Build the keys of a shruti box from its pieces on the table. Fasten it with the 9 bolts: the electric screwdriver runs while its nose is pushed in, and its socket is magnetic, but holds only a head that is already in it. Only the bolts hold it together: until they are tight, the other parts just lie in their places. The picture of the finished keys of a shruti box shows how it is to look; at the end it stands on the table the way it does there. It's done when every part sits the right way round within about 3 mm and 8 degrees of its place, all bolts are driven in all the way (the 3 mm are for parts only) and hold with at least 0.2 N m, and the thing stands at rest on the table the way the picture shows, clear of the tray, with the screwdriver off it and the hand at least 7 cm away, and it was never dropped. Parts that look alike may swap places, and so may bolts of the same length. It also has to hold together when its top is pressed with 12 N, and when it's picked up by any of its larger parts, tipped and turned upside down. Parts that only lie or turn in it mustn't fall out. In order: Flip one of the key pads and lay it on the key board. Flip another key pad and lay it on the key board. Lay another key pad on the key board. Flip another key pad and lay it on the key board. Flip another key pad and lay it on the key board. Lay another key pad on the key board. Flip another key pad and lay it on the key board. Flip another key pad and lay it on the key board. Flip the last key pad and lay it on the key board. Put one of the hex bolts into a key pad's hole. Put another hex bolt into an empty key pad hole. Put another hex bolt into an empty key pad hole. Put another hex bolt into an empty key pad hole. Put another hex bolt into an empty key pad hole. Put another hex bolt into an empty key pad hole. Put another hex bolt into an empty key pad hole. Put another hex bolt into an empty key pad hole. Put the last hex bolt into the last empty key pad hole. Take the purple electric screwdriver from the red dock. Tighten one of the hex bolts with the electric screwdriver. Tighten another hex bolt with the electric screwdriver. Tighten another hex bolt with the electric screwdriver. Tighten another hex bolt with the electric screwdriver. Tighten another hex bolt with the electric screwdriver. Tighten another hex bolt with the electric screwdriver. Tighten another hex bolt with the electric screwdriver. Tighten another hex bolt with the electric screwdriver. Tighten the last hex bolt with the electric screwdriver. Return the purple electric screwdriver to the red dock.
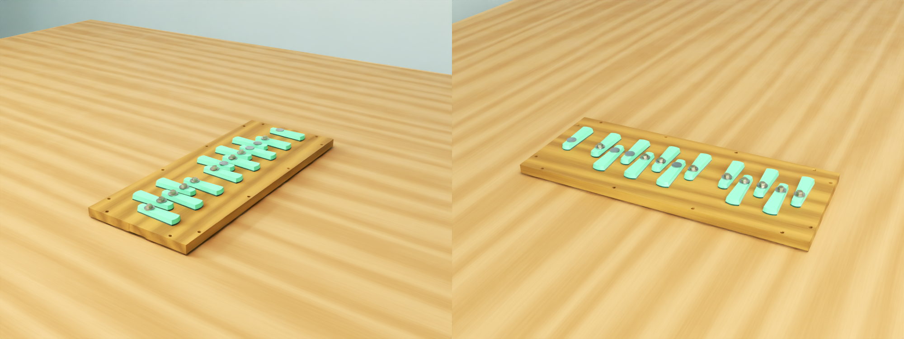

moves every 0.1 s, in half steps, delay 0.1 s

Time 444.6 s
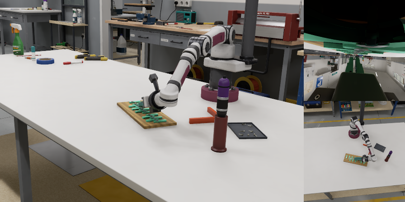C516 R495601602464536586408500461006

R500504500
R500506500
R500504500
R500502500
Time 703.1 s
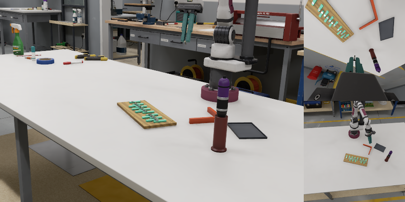C516 R530538575486591460593499464006

R457562521479502512500
R466552515483502510500
R474544511487502508500
R481536508490502507500
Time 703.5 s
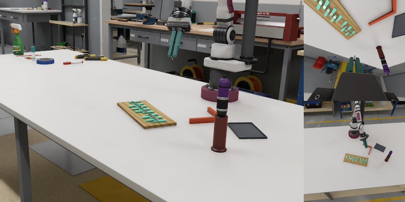C516 R521551578480581445593499464006

R485530506492500507500
R488528506494500505500
R489526504493502502500
R489528504493500502500
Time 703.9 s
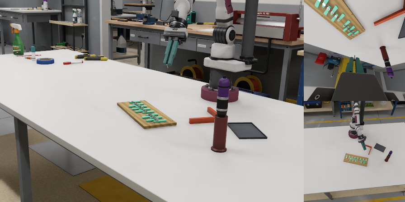C516 R518557579477576440593500464006

R488528503492500504500
R488530503492500504500
R488532503491500506500
R484536505488500506500
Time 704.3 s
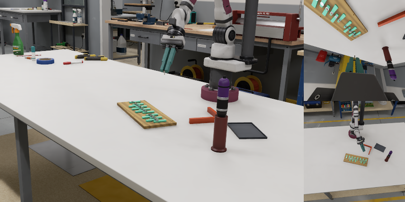C516 R515564580475572435593499464006

R479544504486500505500
R475558507484502508500
R471570506480502510500
R468580509479500512500
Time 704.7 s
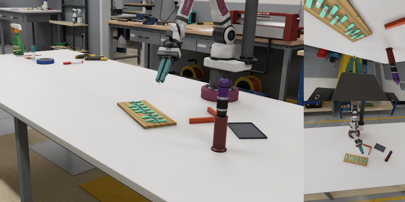C516 R510575581472563428593499463006

R470584510479500512500
R474578508481502508500
R482566504485502506500
R493546502492500504500
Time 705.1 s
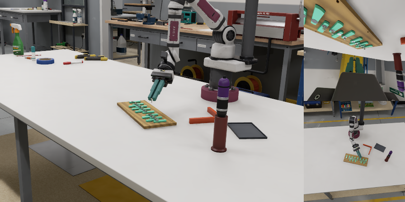C516 R504592583468549419593500463006

R498528503
R499516502
R498508499500500500500
R500506497
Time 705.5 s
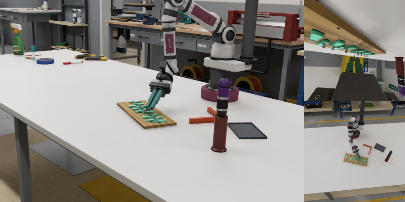C516 R502600584467545417593500463006

hold
R500504500
hold
hold
